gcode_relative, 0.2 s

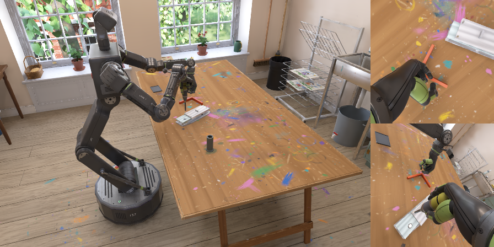R 472 -39 210, 0 1 -100, 64 77 0, 26, tips 16 28 123, 24 68 125, 6 69 125, -10 43 56, -22 42 51. L 548 198 83, -67 -14 -73, -74 23 63, 3, tips 18 -34 106, 18 -60 108, 7 -44 74, -10 -40 66, -21 -39 60. Base. Camera 92 -1551 980, 20 81 -55, 96 -26 -3

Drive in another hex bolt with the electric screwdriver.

T1 G91 G1 X-0.9 Y0.8 Z-6.2 A0.2 B0.3 C0.0 S10.8
T2 G91 G1 X0.0 Y0.0 Z0.0 A0.0 B0.0 C0.0 S3.1
